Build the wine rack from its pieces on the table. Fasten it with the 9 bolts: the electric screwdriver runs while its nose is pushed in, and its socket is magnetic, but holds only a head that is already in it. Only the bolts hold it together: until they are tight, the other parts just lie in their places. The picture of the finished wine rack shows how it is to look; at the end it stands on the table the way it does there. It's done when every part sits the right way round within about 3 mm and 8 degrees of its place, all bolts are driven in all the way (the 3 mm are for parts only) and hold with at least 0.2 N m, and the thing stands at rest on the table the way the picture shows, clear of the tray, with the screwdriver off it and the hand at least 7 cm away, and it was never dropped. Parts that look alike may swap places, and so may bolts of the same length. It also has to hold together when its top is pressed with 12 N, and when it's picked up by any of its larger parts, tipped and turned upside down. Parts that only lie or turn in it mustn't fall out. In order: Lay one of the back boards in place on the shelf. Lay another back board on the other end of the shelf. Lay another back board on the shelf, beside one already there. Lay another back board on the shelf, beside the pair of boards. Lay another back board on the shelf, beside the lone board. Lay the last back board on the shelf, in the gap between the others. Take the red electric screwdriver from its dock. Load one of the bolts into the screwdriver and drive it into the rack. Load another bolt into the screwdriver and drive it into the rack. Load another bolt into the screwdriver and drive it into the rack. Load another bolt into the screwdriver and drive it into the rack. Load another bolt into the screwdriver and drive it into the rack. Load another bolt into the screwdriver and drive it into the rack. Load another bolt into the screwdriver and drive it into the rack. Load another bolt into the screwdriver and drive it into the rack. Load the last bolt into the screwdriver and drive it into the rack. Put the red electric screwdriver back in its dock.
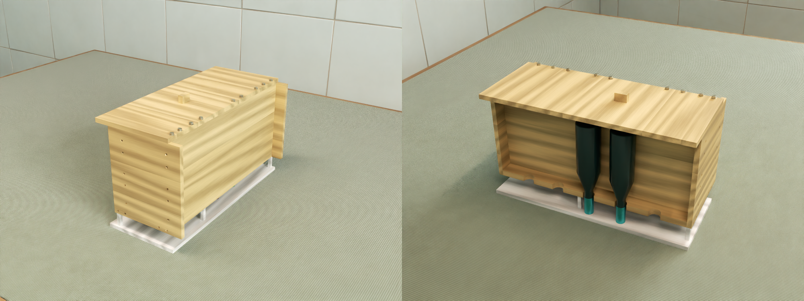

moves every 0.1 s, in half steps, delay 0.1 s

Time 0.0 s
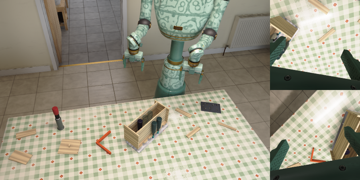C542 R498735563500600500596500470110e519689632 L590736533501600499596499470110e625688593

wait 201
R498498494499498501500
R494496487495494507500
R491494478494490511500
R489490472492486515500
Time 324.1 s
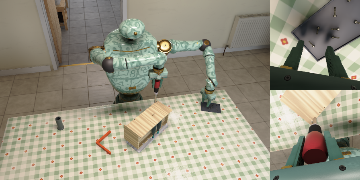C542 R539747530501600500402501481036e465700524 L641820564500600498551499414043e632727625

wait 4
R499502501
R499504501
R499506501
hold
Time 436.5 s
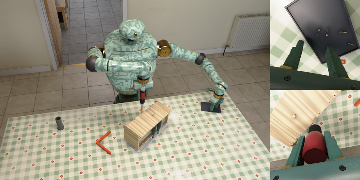C542 R516748506500600499402500481036e443695520 L652821555501600501579499561044e628754620

hold
hold
L500500500500500500480
L496504504e496508504
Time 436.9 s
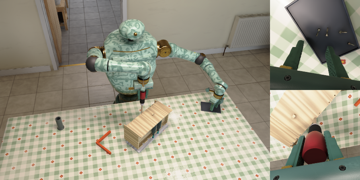C542 R516748506500600499402500481036e443695520 L652821555501600501579499561043e628754620

L489510512500498500479e489520515
L489514518500496500500e486528518
L490516516500496500500
L491516511500496500500e491520511
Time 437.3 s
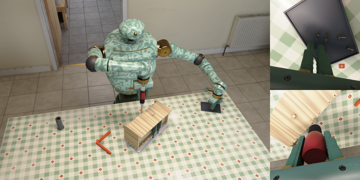C542 R516748506500600499402500481036e443695520 L650824558501600500578499563008e625758623

L494514505
L497512503
L500510500
hold
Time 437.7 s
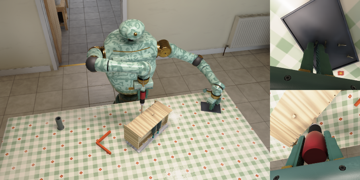C542 R516748506500600499402500481036e443695520 L649827559501600500577499564008e624761623

L500502500
hold
hold
hold
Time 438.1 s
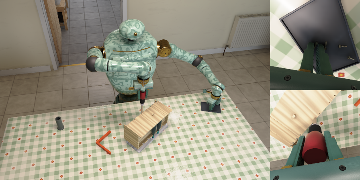C542 R516748506500600499402500481036e443695520 L649827559501600500577499564008e624761623

L499500499500500500493
hold
L500500500
hold
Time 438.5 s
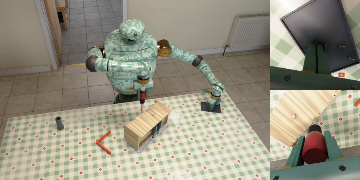C542 R516748506500600499402500481036e443695520 L649827559501600500577499564001e624761623

hold
hold
hold
hold
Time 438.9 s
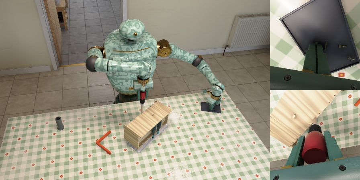C542 R516748506500600499402500481036e443695520 L649827559501600500577499564002e624761623

hold
hold
R500506500
R500496500
